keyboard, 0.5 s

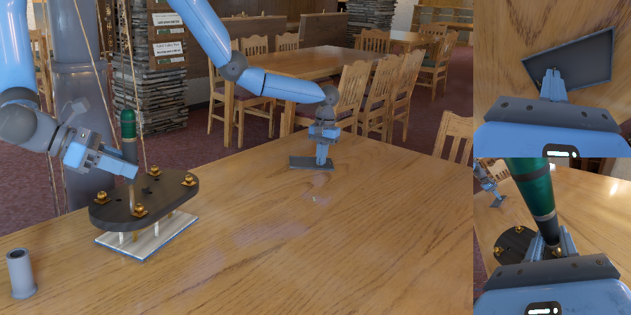R -203 356 796, 88 44 17, 18 0 -98, 30. L 307 558 1347, 1 100 -1, -82 1 57, 2. Base. Camera 573, 1 38 92, 100 -3 0

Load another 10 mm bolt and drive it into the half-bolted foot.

R> x30 L> x2
